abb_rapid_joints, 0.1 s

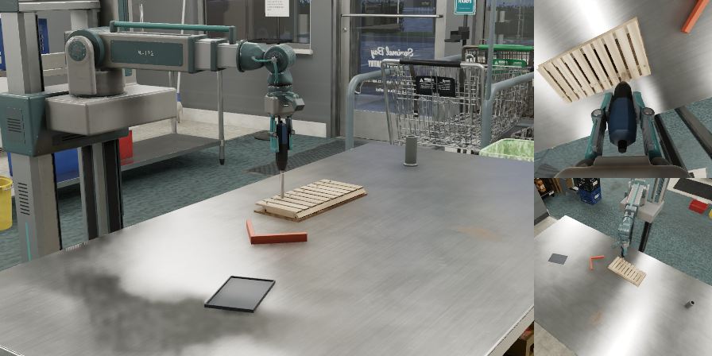R joints -18 88 40 40 1 -87 -139, 565 166 172, 1 1 -100, -39 -92 -1, 30. Torso joints 690. Base. Camera 1687 -1411 578, -58 78 -25, 81 59 -1
MoveAbsJ [-17.6,87.8,40.3,40.3,0.6,-87.4,-139.3], vmax, fine, tool0;
g_MoveTo 30.1;
Set_torso [690.0];
Set_base [0.0,0.0,0.0];

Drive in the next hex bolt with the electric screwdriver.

MoveAbsJ [-17.6,87.3,40.6,40.6,0.6,-87.0,-139.3], vmax, fine, tool0;
g_MoveTo 20.4;
